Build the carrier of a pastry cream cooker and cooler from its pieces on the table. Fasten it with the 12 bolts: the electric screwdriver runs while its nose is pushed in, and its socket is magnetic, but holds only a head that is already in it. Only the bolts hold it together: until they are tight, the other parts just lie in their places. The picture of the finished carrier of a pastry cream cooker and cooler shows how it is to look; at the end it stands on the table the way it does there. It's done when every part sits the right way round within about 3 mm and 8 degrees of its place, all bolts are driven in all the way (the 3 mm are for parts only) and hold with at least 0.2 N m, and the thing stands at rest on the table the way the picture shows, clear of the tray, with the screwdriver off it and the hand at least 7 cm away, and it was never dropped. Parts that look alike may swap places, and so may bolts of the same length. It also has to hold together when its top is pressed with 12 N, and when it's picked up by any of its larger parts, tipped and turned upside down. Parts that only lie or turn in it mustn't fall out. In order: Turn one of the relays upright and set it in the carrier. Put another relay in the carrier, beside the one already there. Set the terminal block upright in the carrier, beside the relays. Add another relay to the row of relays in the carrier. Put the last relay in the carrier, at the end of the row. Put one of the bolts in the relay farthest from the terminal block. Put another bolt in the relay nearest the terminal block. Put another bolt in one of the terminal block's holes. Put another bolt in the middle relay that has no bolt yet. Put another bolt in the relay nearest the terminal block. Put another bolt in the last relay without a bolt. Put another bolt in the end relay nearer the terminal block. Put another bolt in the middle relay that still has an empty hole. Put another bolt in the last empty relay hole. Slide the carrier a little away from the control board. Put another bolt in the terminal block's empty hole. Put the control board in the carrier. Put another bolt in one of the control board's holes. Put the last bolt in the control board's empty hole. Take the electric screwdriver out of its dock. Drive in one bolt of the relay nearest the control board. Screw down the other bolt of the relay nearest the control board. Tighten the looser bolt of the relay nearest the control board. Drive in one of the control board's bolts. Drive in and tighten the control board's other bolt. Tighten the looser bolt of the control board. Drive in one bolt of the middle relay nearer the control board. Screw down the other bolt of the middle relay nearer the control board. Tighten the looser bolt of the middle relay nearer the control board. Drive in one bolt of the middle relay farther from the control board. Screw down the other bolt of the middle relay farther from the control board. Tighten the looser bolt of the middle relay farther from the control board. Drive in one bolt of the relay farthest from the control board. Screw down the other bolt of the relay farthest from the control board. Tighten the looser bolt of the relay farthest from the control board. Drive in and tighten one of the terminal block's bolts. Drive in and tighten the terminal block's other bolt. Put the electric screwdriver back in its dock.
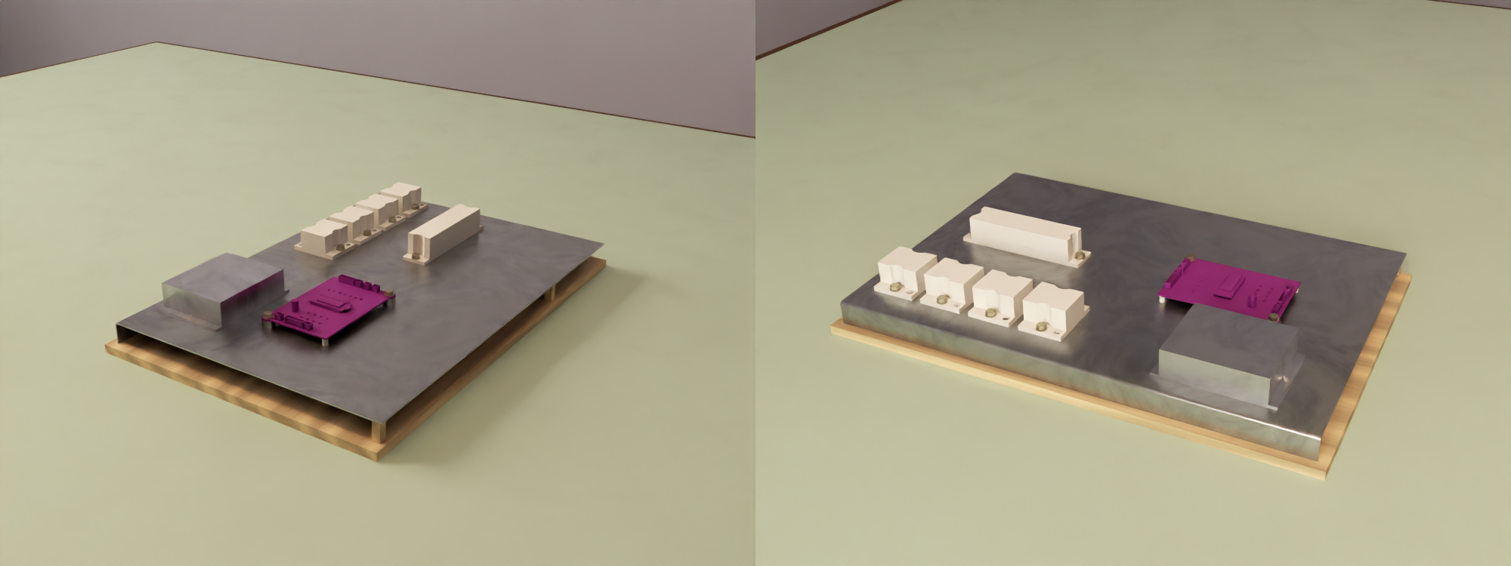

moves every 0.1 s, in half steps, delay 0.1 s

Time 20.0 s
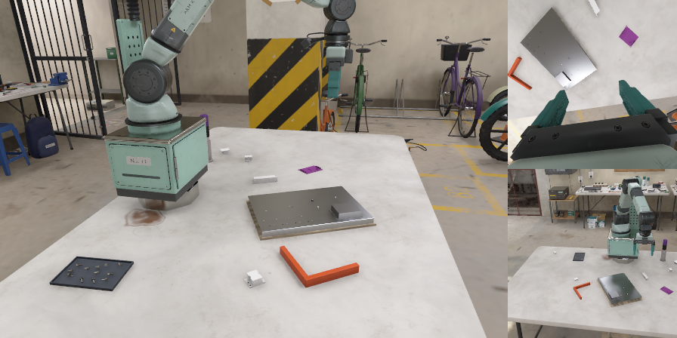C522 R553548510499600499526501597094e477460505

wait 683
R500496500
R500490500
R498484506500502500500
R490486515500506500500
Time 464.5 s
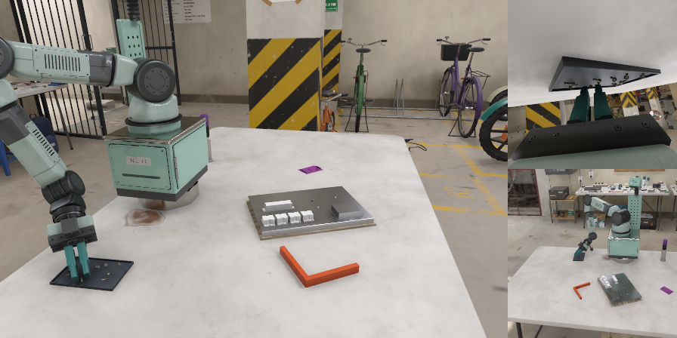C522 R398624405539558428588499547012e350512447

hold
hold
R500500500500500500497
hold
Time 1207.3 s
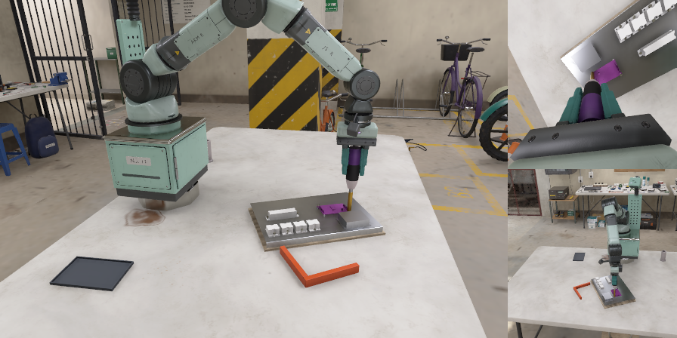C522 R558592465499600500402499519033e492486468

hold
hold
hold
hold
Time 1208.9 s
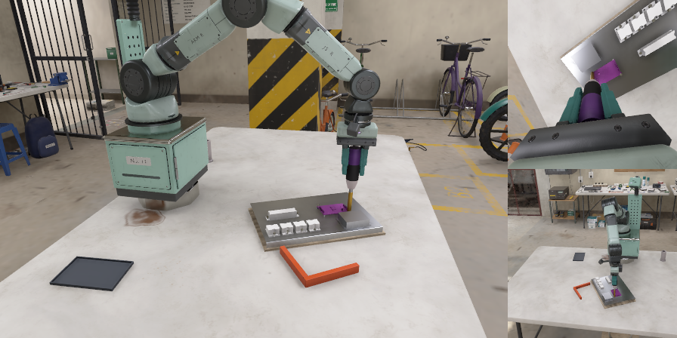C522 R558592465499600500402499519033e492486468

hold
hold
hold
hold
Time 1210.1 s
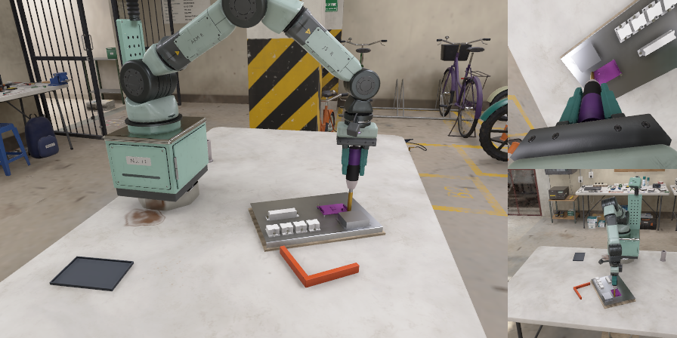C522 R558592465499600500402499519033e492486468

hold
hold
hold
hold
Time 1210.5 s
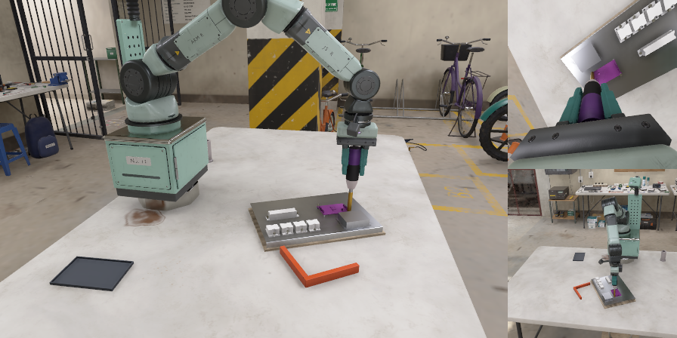C522 R558592465499600500402499519033e492486468

hold
hold
hold
hold
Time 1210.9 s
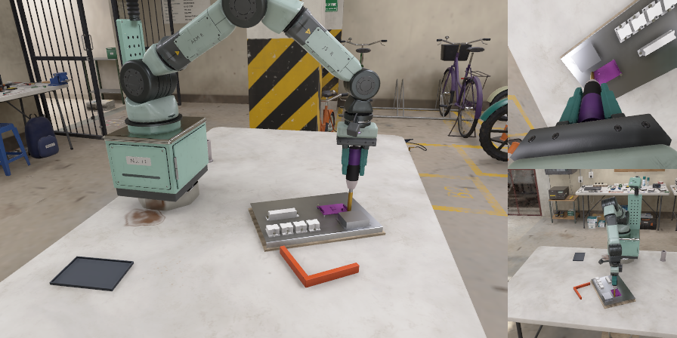C522 R558592465499600500402499519033e492486468

hold
hold
hold
hold
hold
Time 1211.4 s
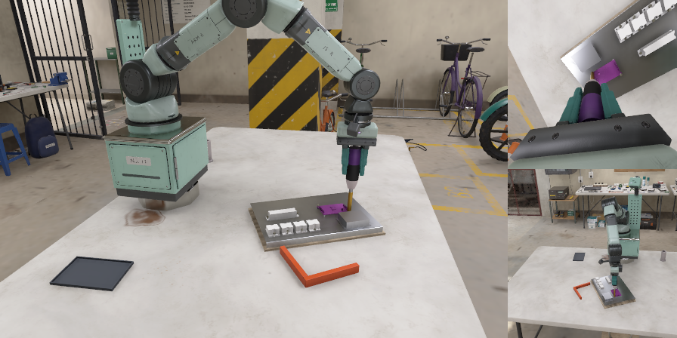C522 R558592465499600500402499519033e492486468

hold
hold
hold
hold
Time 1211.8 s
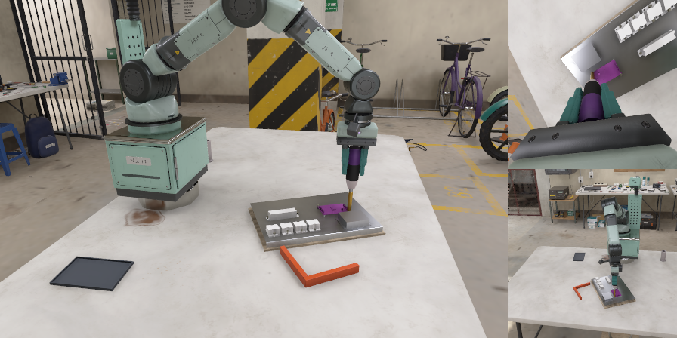C522 R558592465499600500402499519033e492486468

R499502502
R499496502
R500488500
R500478500
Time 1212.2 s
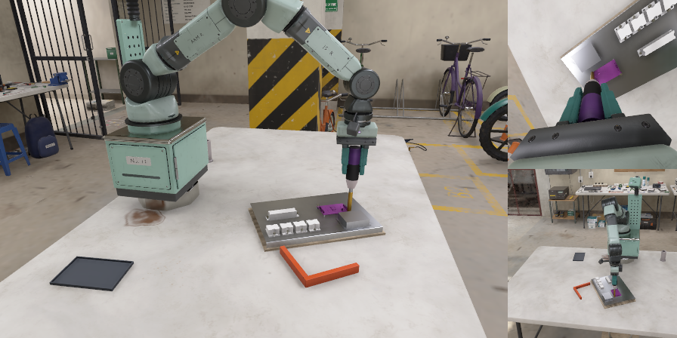C522 R558591465499600499402500519033e492485469

R497474501
R491484505
R481492510
R470496516
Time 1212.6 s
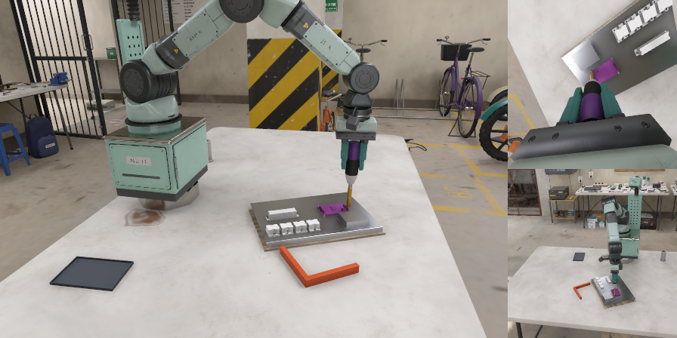C522 R557588465499600500402500519033e490483469

R455498521
R441498528
R441498530
R449498527
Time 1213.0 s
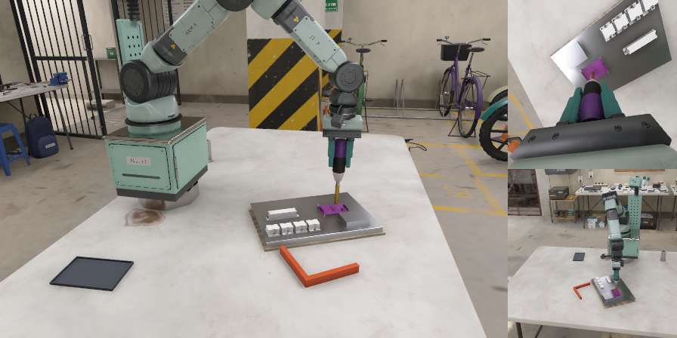C522 R548588470500600499402500519033e486476471

R460498521
R474498511
R484498507
hold
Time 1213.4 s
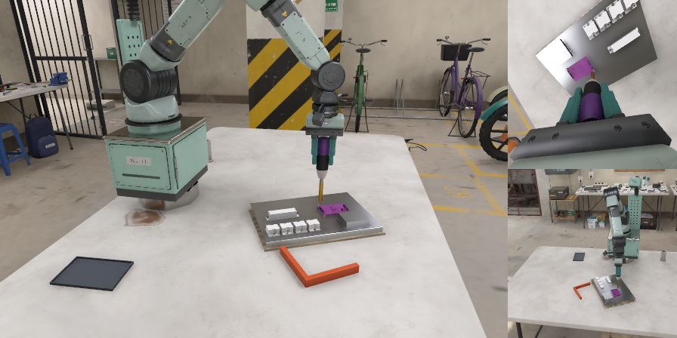C522 R540588474500600500402500519033e482471473

hold
hold
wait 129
R501500498500504500500
R500504496500514500500
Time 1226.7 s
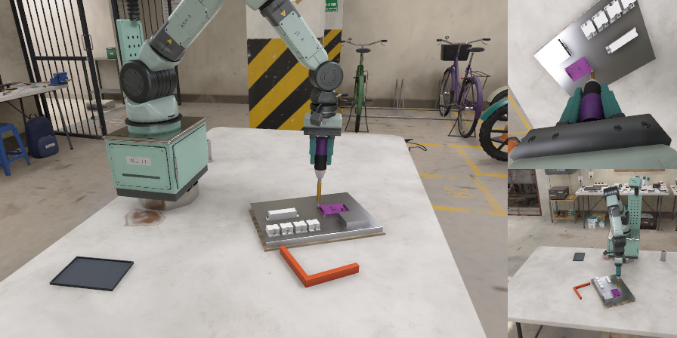C522 R539588475500600500402500519033e482471473

R498506495500520500500
R499506497500520500500
R500504500500516500500
R500504500
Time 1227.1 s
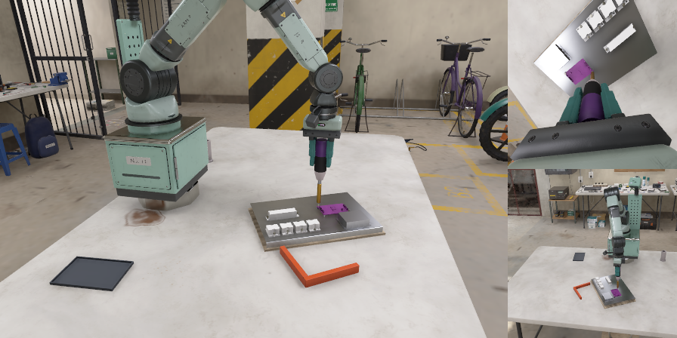C522 R539589474500600500405500531033e483471474

hold
R500502500
R500502500
R500502500
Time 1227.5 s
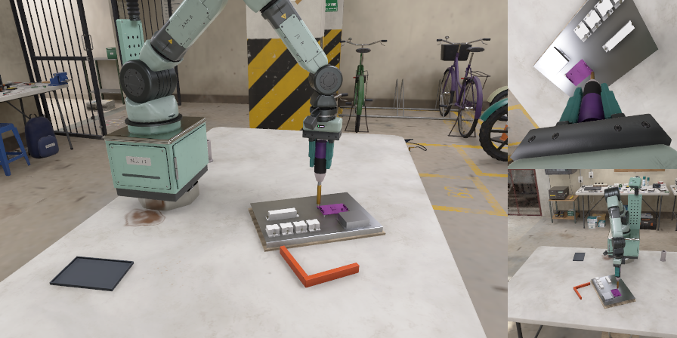C522 R539590474500600500406500534033e483471474

hold
R501500498
R500500496
hold
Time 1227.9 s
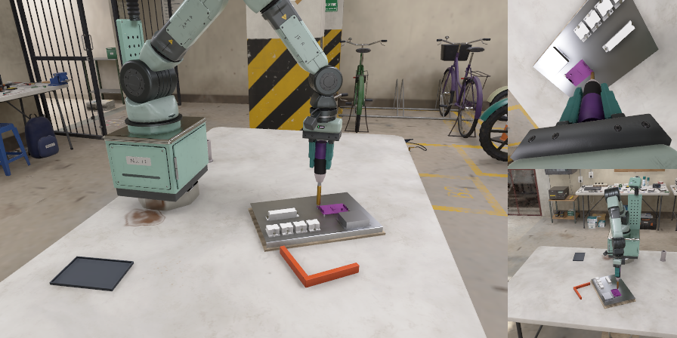C522 R539590474499600500406500534033e483472474

R500500496
R500500496
hold
R500500500
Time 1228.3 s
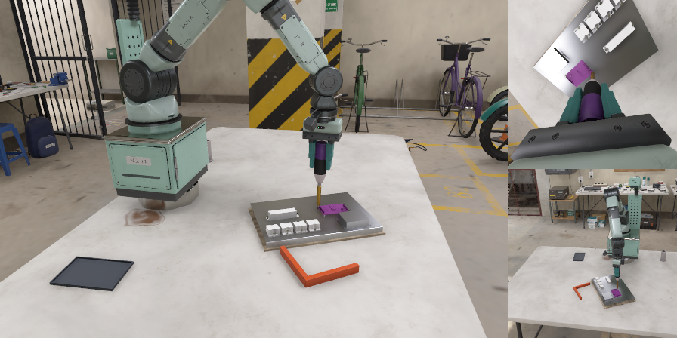C522 R538590473499600500406499534033e483472473

hold
hold
hold
hold
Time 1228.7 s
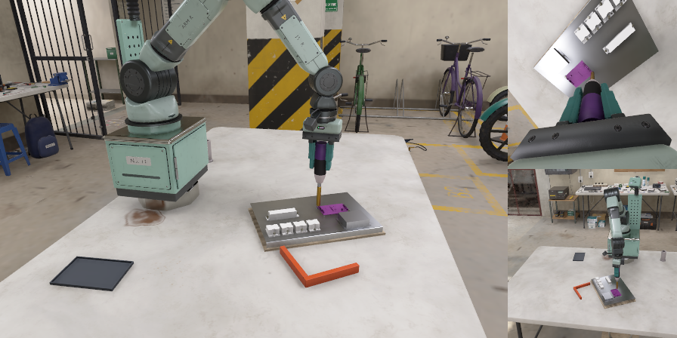C522 R538590473499600500406500534033e483472473

hold
hold
hold
hold
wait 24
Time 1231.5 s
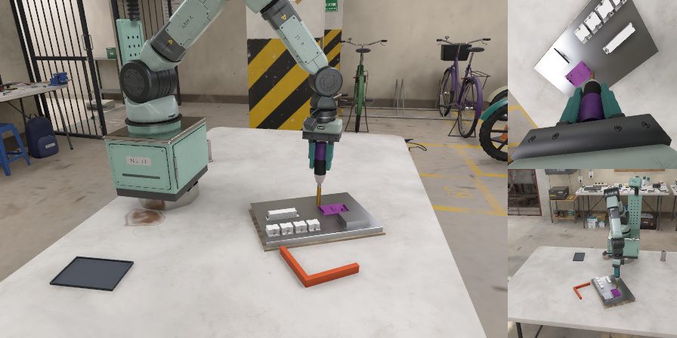C522 R538590473499600500406500534033e483472473

hold
hold
hold
hold
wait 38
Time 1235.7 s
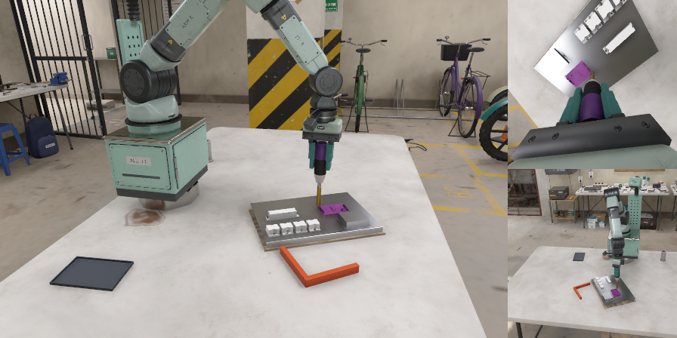C522 R538590473499600500406500534033e483472473

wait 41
R500500500
R500502500
R500504500
R500506500
R500508500
R500508500
R500508500
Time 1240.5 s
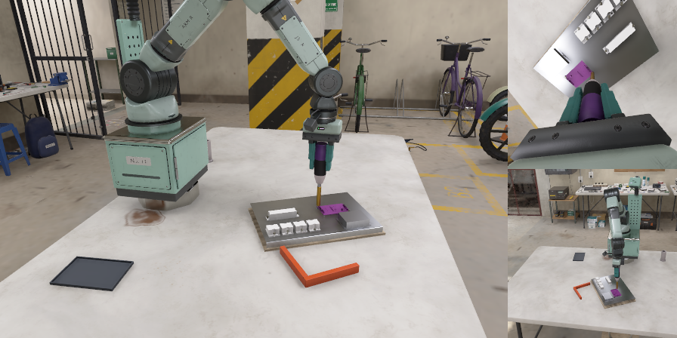C522 R538591473499600500406499534033e484472473

hold
R500508500
hold
hold
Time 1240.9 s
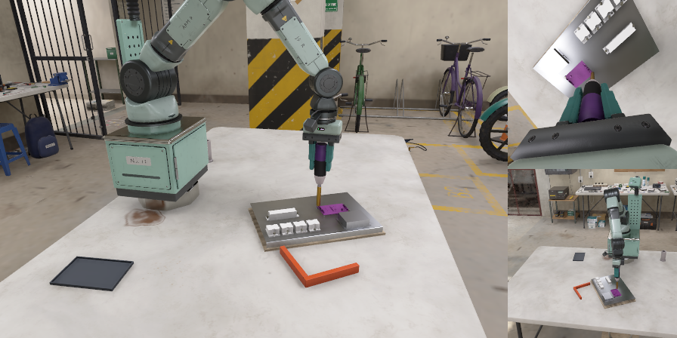C522 R538591473499600500406499534033e484472473

hold
R499508502
hold
hold
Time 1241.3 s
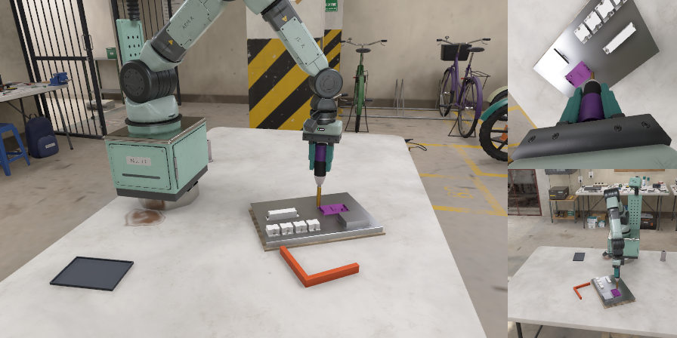C522 R538592473499600499406499534033e484472473

R500508500
hold
hold
hold
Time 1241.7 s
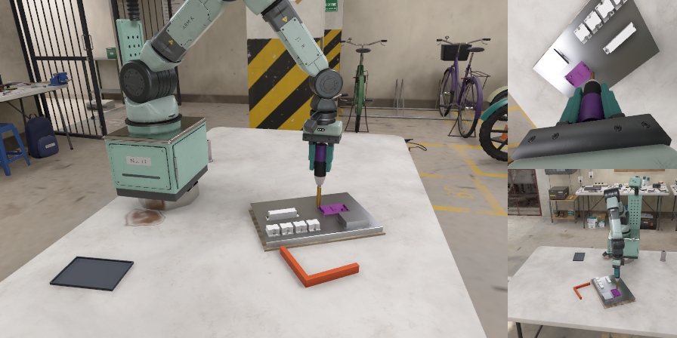C522 R538592473499600499406499534033e484473473

R500508500
hold
R500508500
hold
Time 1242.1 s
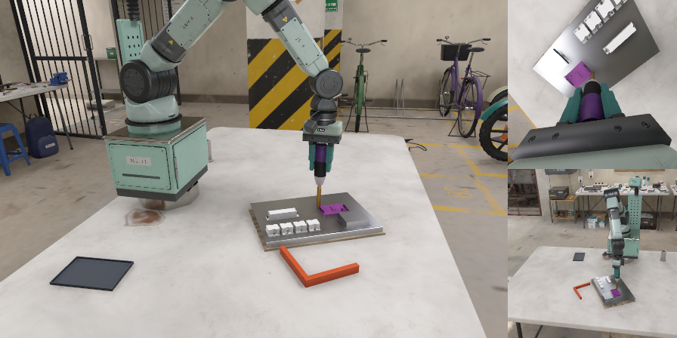C522 R538592473499600500406499534033e484473473

R499510502
hold
hold
R500508500
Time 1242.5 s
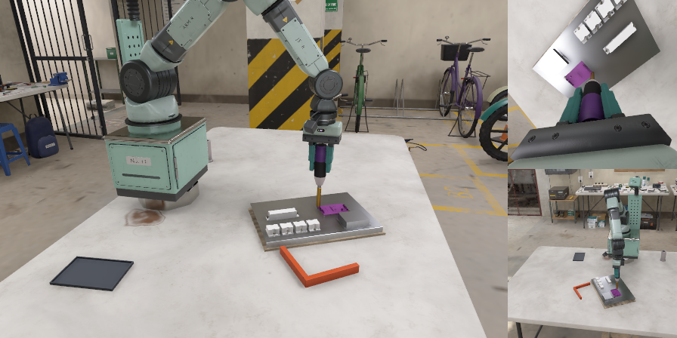C522 R538592473499600499406499534033e484473473

hold
hold
R499510502
hold
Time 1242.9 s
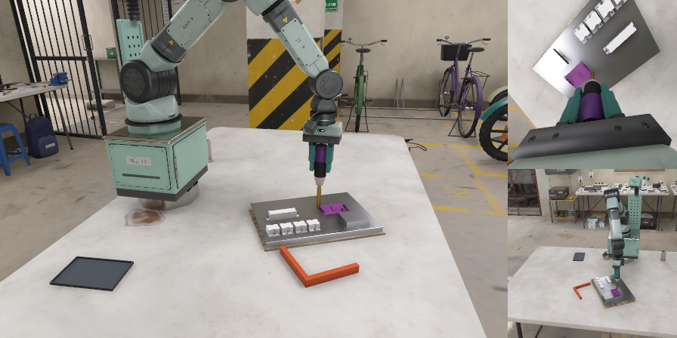C522 R538592473499600499406499534033e484473473

hold
hold
hold
hold
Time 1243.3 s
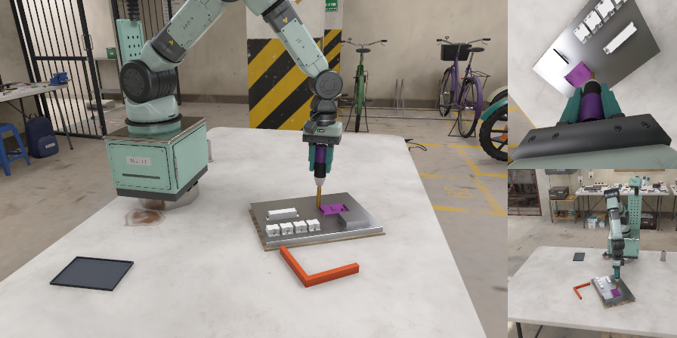C522 R538592473499600499406499534033e484473473

hold
hold
Re501506487
hold
